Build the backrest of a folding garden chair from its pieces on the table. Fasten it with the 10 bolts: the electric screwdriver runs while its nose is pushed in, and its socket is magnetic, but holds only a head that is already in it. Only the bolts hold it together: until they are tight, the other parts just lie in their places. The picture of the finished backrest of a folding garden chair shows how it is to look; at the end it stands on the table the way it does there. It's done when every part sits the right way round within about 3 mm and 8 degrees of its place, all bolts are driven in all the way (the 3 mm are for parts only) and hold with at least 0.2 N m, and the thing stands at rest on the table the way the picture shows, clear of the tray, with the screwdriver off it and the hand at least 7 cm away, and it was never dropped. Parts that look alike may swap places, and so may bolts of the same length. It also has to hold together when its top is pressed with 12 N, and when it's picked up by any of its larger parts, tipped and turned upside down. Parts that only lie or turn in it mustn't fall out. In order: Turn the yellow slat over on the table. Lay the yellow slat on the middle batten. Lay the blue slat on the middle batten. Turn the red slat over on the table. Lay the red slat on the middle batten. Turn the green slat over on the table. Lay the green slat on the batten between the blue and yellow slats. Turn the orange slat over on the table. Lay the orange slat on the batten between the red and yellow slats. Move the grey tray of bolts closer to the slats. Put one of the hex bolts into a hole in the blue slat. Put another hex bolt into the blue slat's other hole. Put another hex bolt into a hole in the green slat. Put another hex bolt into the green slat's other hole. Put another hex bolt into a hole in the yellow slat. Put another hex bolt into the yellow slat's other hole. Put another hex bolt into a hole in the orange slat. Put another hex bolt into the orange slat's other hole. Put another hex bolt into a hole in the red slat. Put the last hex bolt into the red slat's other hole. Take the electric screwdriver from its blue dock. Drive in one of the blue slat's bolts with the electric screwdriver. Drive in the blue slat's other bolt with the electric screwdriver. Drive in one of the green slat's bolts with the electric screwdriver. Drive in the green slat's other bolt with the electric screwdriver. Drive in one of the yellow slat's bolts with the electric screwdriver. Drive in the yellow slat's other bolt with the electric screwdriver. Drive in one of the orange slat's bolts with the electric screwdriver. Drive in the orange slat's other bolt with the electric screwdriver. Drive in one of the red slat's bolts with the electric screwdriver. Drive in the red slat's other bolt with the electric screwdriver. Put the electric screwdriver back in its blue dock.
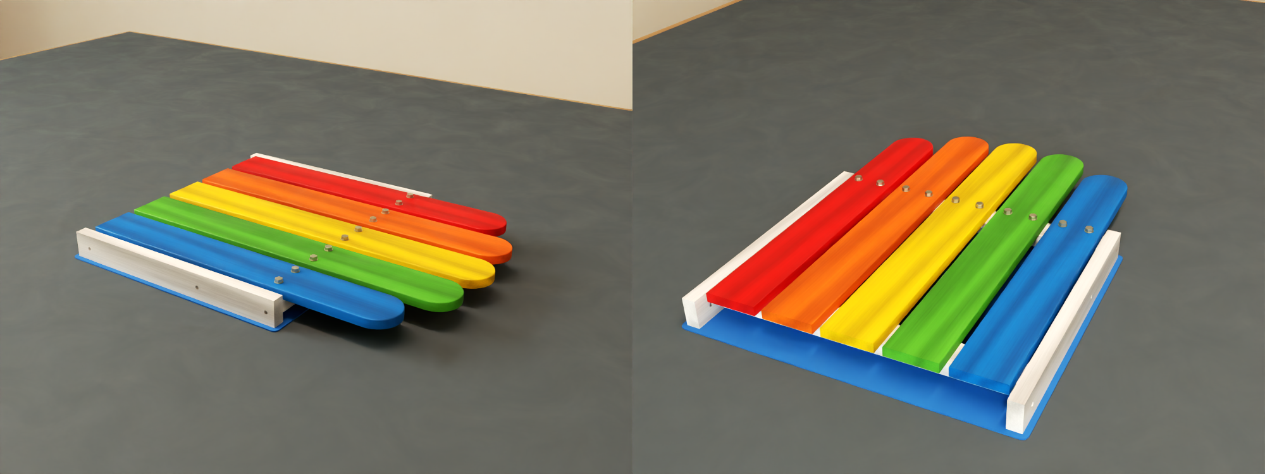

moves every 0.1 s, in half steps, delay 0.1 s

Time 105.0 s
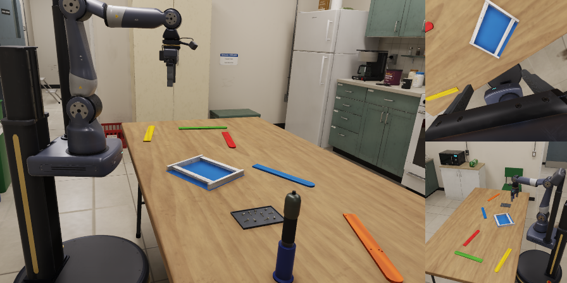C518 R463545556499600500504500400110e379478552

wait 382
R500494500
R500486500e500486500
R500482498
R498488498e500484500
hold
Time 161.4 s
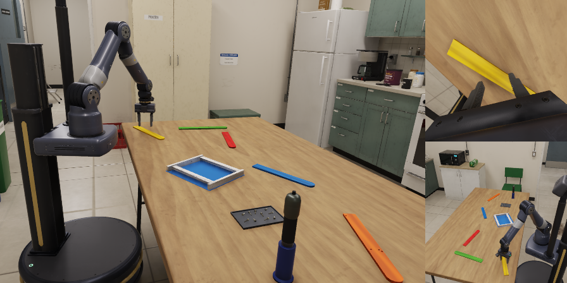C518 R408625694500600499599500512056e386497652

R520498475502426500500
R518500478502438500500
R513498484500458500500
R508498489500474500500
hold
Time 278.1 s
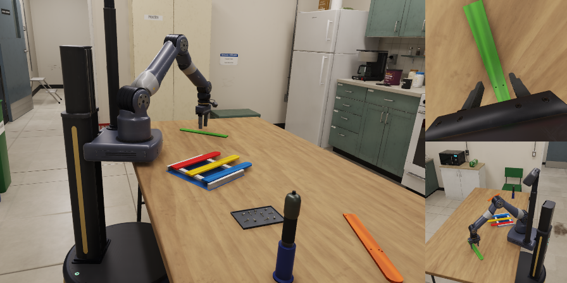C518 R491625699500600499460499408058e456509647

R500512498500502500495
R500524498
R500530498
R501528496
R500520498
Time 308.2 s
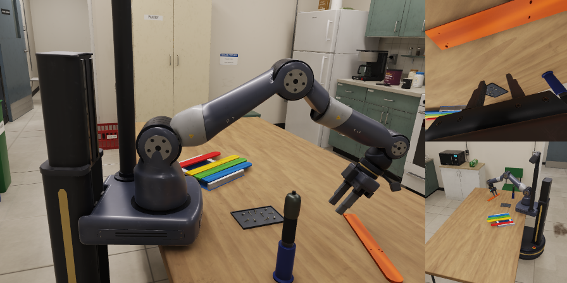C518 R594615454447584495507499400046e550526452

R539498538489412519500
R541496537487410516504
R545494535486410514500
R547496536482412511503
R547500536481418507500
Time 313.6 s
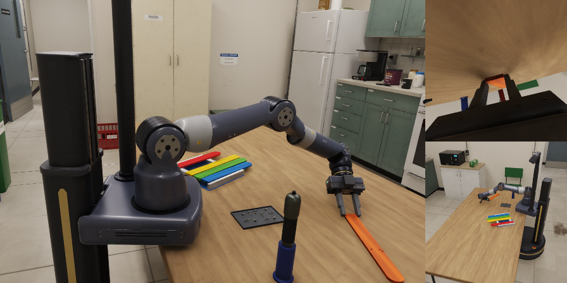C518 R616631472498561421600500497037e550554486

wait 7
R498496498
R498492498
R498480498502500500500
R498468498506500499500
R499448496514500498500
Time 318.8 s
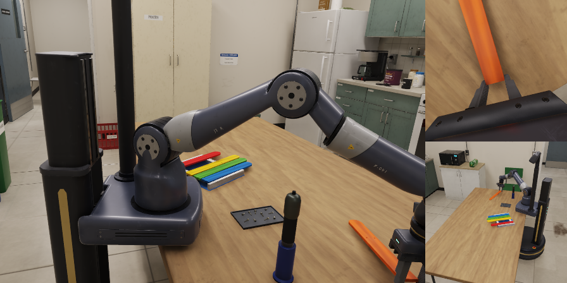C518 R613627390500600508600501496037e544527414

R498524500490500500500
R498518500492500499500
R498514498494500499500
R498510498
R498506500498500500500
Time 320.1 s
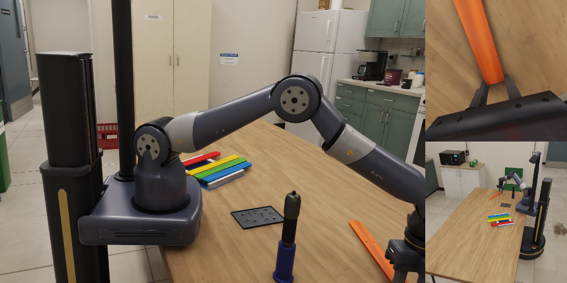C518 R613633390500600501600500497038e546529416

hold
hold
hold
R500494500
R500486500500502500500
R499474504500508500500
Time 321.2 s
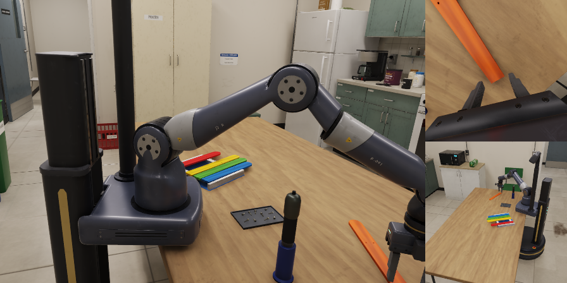C518 R613626394500600500593500464056e545524418

R500496540500592500500
R500496540500594500500
R498498540500594500500
R500498540500592500503
R500496540500592500500
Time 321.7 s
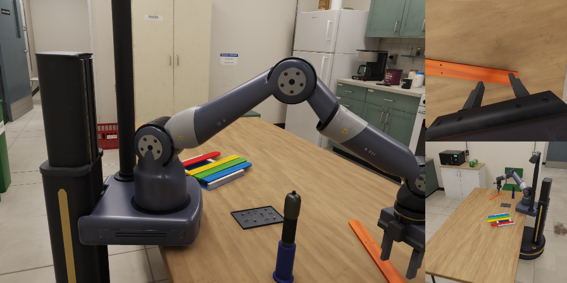C518 R614625405500600499533500405056e545521424

R500496540500594500500
R498496540500594500497
R497498542502594498500
R498498540500592498500
R500498540500594500500
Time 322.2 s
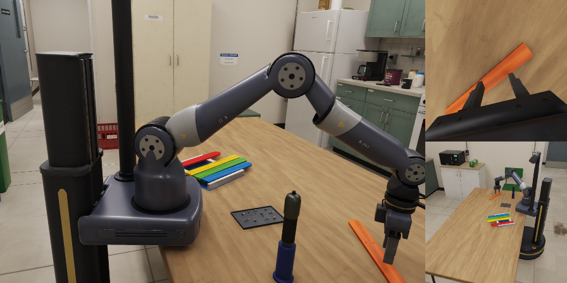C518 R614625416500600500447499415056e545519430

R499496542500594500500
R499496542502594500500
R498496536502582500505
R499498530500572500500
R499498522500552500500
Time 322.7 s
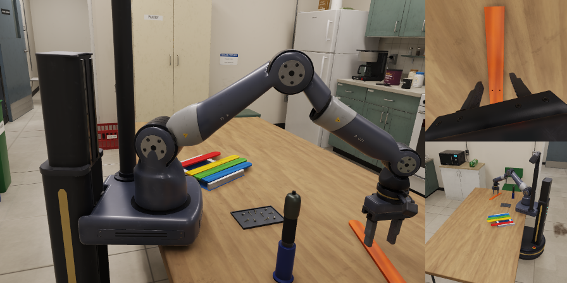C518 R614624427499600500402499482061e545518436

R500498512500532500497
R499498506500516500500
hold
hold
hold
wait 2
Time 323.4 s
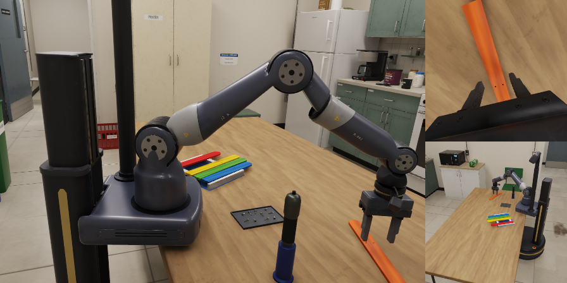C518 R614624430498600500400498504058e545518438

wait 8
R498500500500500498496
R498508498
R498516498500500500494
R498524498
R498528498
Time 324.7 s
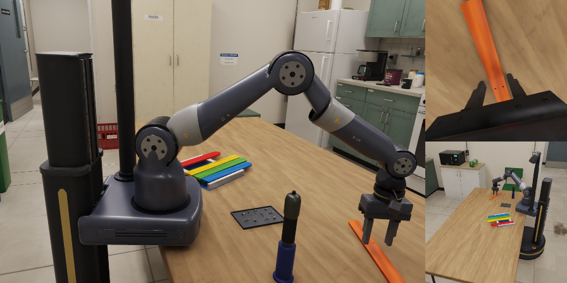C518 R614627429499600500400499504049e546519437

R499524496
R498518498
R500510500
R500506500500500500503
R498502500
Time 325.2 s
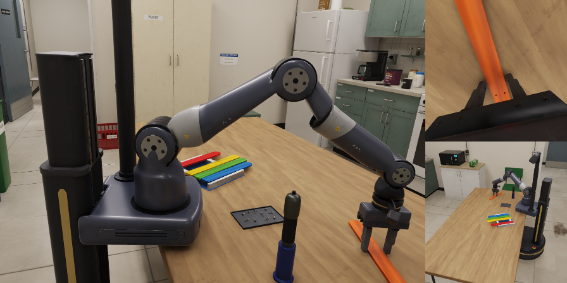C518 R614633429499600500400499504049e548522437

hold
R498498500500500500478
hold
hold
hold
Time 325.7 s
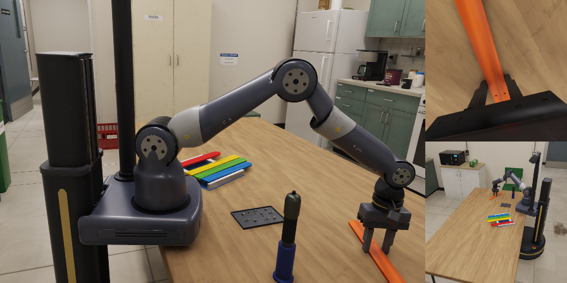C518 R614633429498600500400498504038e548522437

hold
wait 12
R498494500
R498486500
R498474500
R498462500
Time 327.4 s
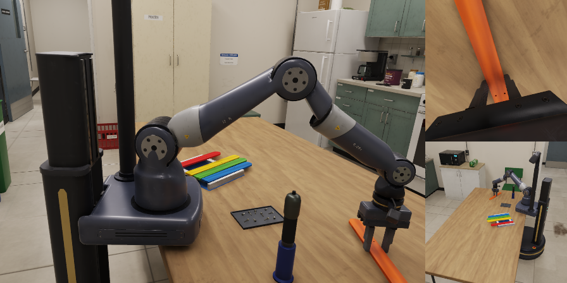C518 R614631429498600500400498504037e548522437

R495452505500494500500
R488452512500486502500
R473458528501470504500
R458470546503452507500
R446482562503436509500
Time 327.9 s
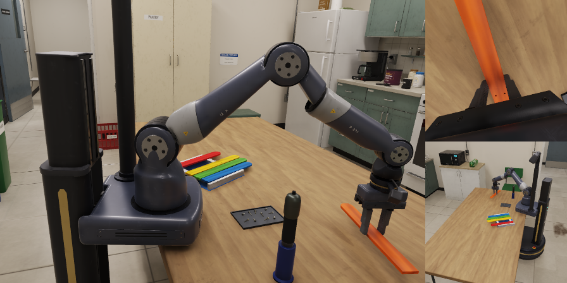C518 R610620433497600500401497487037e543514439

R436492575504422511500
R429494580504416511500
R429494578506414511500
R429494580508412511500
R431496580508410511500
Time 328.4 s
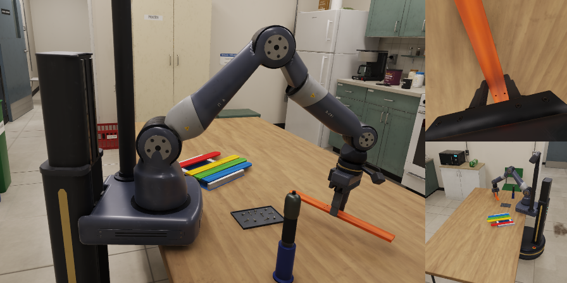C518 R593618454488599498439491421037e536505450

R431498580509410509500
R429498578511410510500
R427496578511408510500
R431494578511408508500
R429494580513406508500
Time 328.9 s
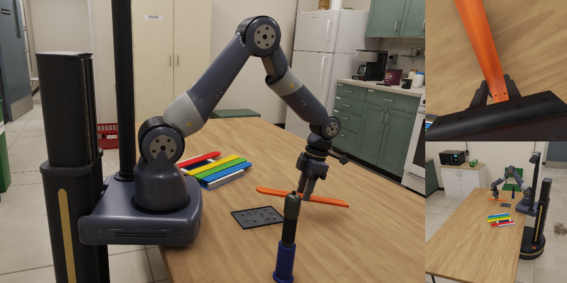C518 R574617476482598494521498402037e529499462

R429494580513404510500
R431496578513406510500
R435496581513406508500
R433496581513402508500
R433496579513404508500
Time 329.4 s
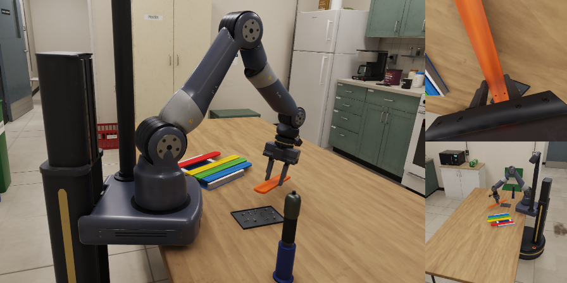C518 R555616499482598488590511458037e519496475

R433496579513404508500
R433496579513404508500
R433496579515404506500
R432494583515402506500
R435494579513404506500
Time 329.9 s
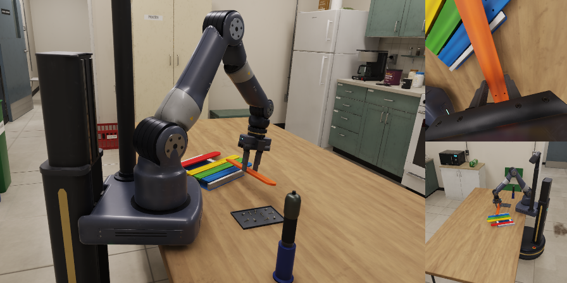C518 R537616521488598486586518548037e508495487

R435496581513404506500
R433498581513404506500
R435498581514404504500
R435496581514404504500
R435496579512408504500
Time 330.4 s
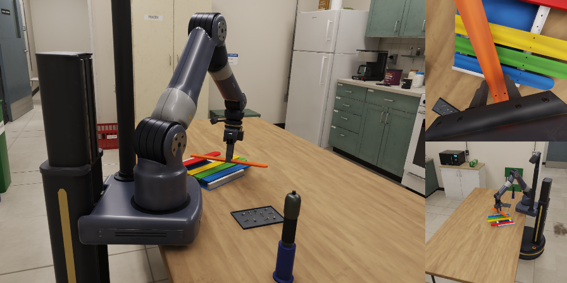C518 R519615544495599489512511599037e496496497

R437496579512410502500
R439496578512412500500
R445502568512424500500
R453512557510440500500
R470520536506460501500
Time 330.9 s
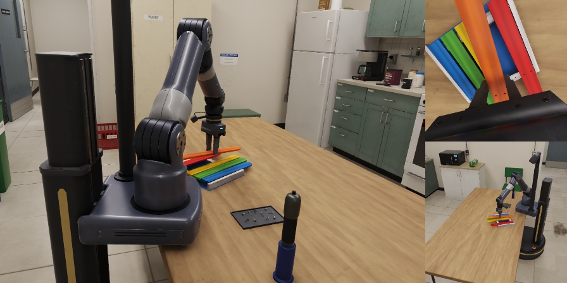C518 R503616565499600497437502578037e487499506

R485528518504478501500
R495530507
R498528500500498500500
R500522498
R500514498
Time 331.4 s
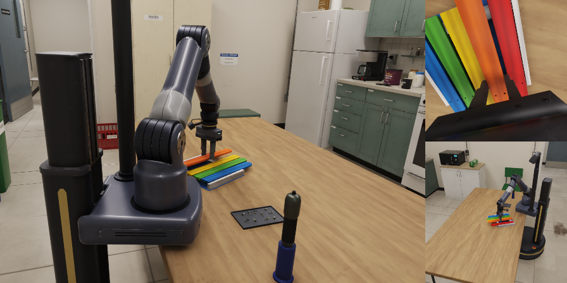C518 R500623569499600499426500568037e485504511

R500506498
hold
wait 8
R498500500
R498502500
R498504500
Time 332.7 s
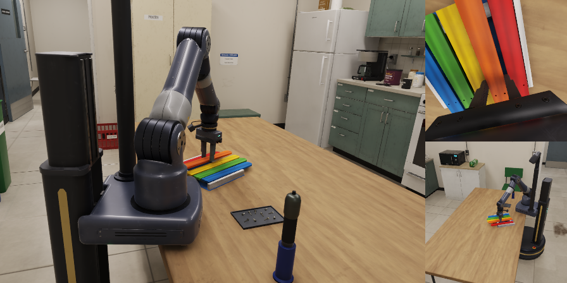C518 R500625569499600499426500568037e485505512

R498506500
R498506500
hold
R500500498
hold
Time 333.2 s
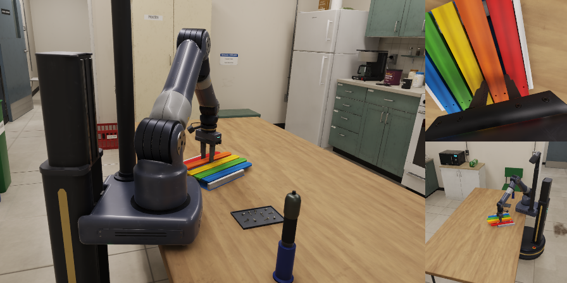C518 R500627569499600499426500568037e485506513

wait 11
R500498500
hold
hold
hold
hold
hold
R500500498502500500514
R500500498502500500505
R500498498500500500500
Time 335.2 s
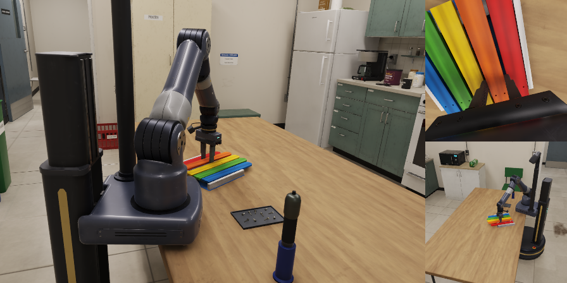C518 R500627570499600500426500568042e486506513

hold
R498498498
R498492498
R500488498
hold
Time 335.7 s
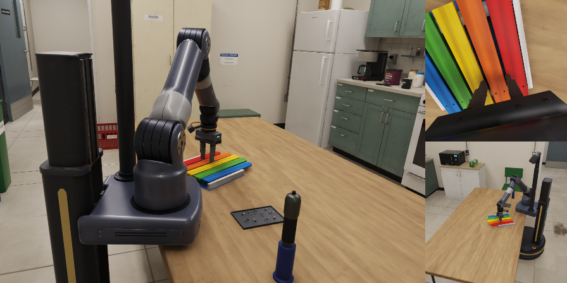C518 R500626569499600499426500568042e485506513

R500496498
R500498500500500500486
hold
R500498498
hold
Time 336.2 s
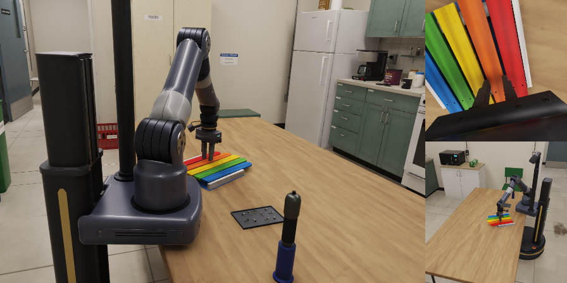C518 R500625570499600499426500568028e485506513

R500498498500500500490
R500502498
R498504498
R498506498
R500506500
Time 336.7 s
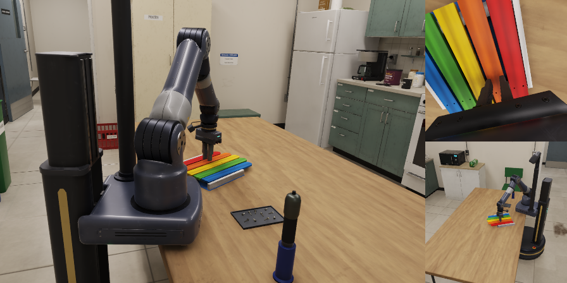C518 R500625569499600499426500568018e485506513

R500506500
R500504498
R498502498
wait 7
R500502498
hold
hold
hold
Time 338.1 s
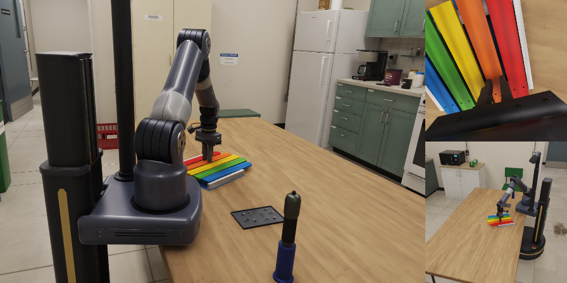C518 R500627570499600499426500568018e486507513

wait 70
R500496498
R500488498
R500476498
R500466498
R500460498
R500460498
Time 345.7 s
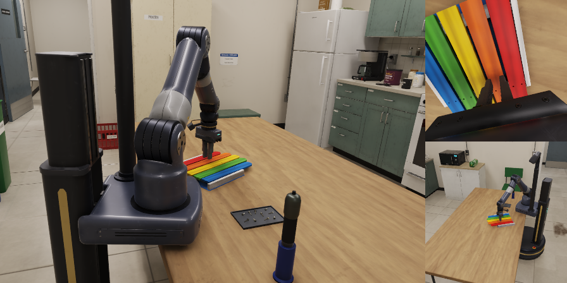C518 R500622570499600499426500568018e485504511

R500470498
R500480500
hold
R500496498
hold
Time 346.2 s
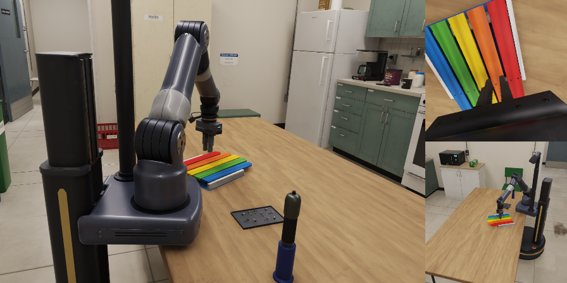C518 R500616570499600499426500568018e484501508

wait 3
B499500500
B491497500
B477492500
B464488500
B460486500
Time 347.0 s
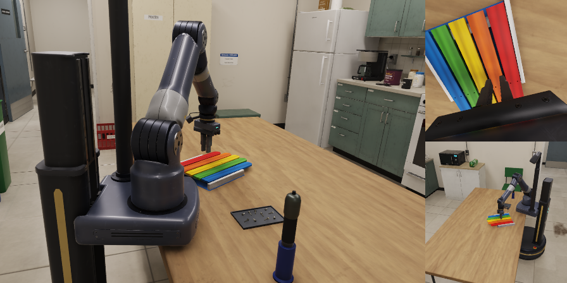C518 R496616568499600499426500568018e480501506

B464488500
B477492500
hold
hold
hold
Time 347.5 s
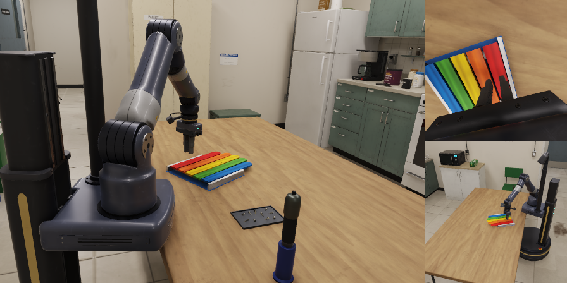C518 R480616562500600499426500568018e465501501

hold
hold
hold
hold
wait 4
R500498498500500500505
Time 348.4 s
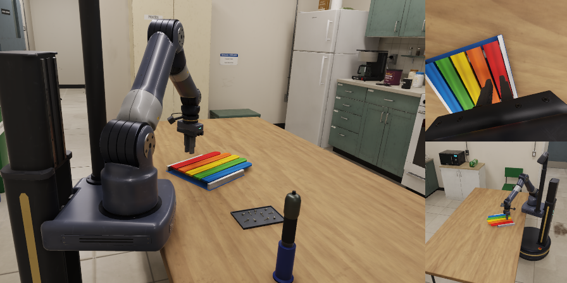C518 R481616562499600499426500568018e465501501

R504498490500506500500
R511498481500516500507
R524498463498534500500
R535498445496554501509
R546500426494572501500
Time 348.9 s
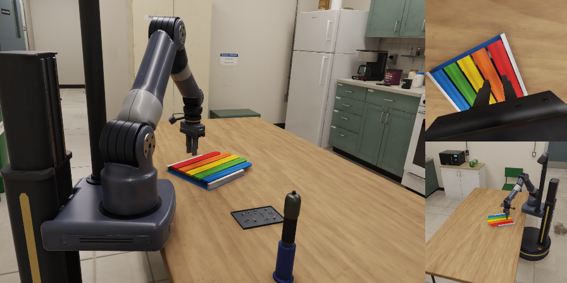C518 R484615556499600498441501581032e467499499

R553500417494582499510
R557500410494590499500
R557500410494592499511
R556500412494592497500
R558500412494594497510
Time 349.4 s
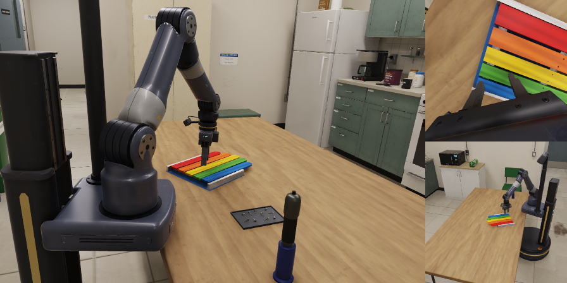C518 R499616533496600495518506598056e474494488

R558498412494596497500
R557498410494598497510
R554498411495596495500
R556498412495598495511
R558498412497600495500
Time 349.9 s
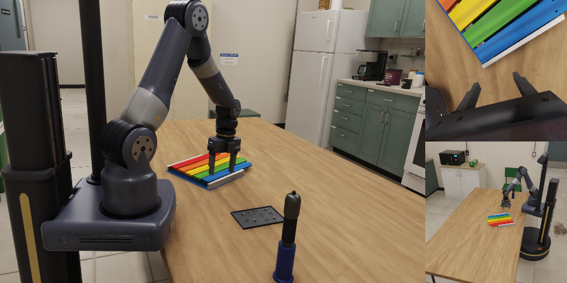C518 R514616509494600495589508544079e482490476

R556498412497602493510
R558500412497602493500
R561500410497602493510
R560500412499602494500
R556500414499598494507
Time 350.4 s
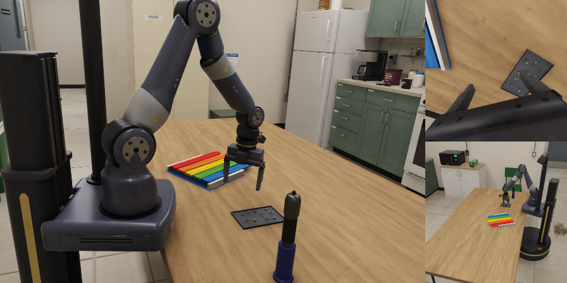C518 R531616485495600498587503451103e490488463

R551508423499588494500
R542516436501572494500
R529524458501548494500
R516528476499526496500
R506526489498512498500
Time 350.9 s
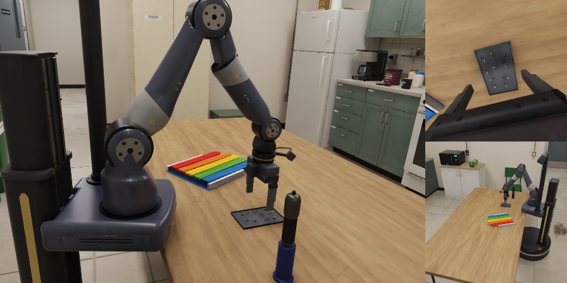C518 R542620469499600500538500407109e497490455

R501518496
R498510498
R498502500500500500500
hold
hold
hold
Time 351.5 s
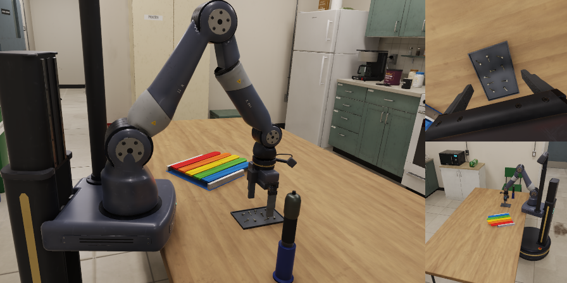C518 R542624468500600499535499406109e501492455

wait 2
R500500498
R498508498
R498516498
R496526497
R496532497
R496530499
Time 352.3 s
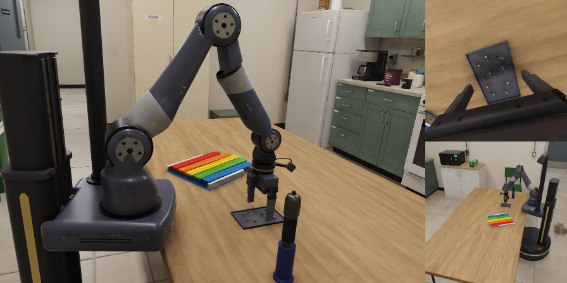C518 R542628468500600499535499406109e503494456

R498522500
R500514500
R500508498
R498504498
hold
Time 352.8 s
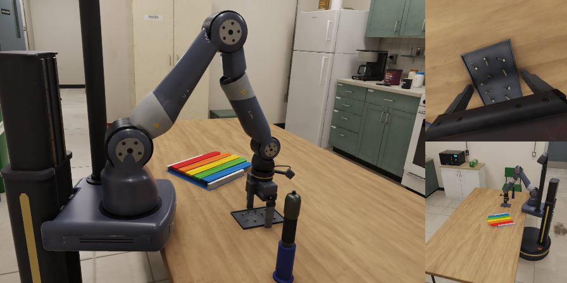C518 R542633468500600499535499406109e507498457

hold
R500500500500500500476
hold
hold
R498498498
hold
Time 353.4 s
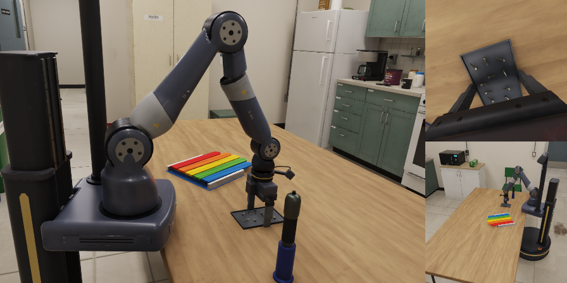C518 R542633468500600499535500406096e507498457

hold
hold
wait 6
R498496500
R498494500
R498488500
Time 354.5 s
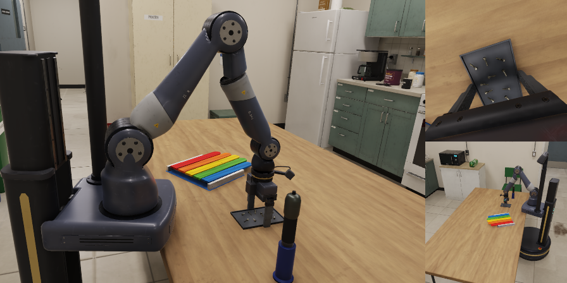C518 R542633468500600499535499406096e507498457

R500482500500498500500
R499478504500494500500
R497474508500490500500
R496476515500484498500
R494482523500476498500
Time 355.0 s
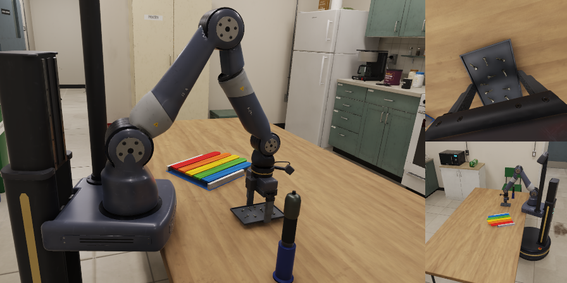C518 R541630469500600499540499408096e505496457

R493490531500468500500
R492492535502464500500
R490492539502460500500
R490492539500460500500
R492494539500460500500
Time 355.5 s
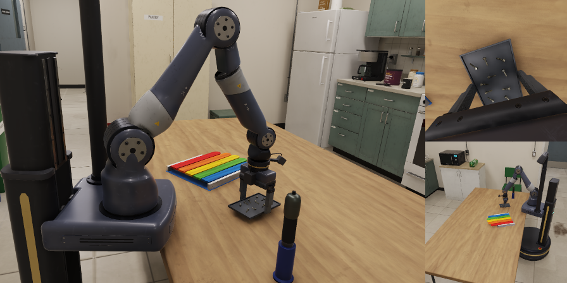C518 R539629479500600500568500427096e502495462

R490494539500458500500
R490494539500460500500
R490492539500460500500
R492492537500460500500
R492494535502462500500
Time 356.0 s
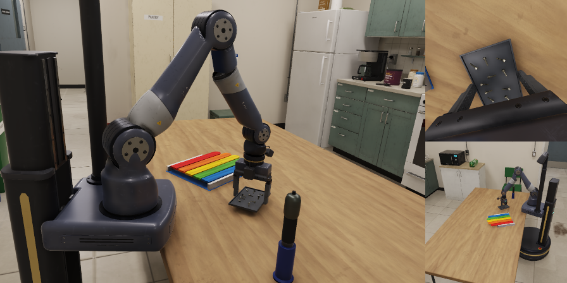C518 R537628490500600499591500458096e501497468

R493498529502468500500
R492500523500474498500
R494504515500484498500
R496506510500490500500
R500506502
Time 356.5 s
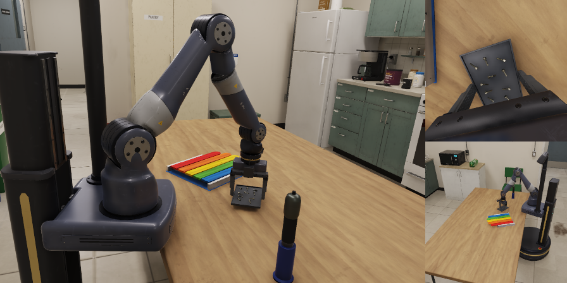C518 R536631497500600500598500482096e500498473

R500506500
R498504498
R498500498
R498498498
R498496498
